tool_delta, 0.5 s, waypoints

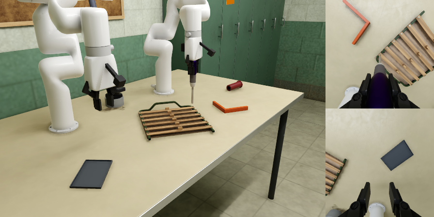R -197 292 813, 0 100 0, -68 0 -73, 40. L 140 295 1255, 3 100 0, -54 1 -84, 36. Camera 512, -1 37 93, 100 2 0

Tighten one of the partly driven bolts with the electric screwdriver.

R500500500500500500500 L505499514500500500464
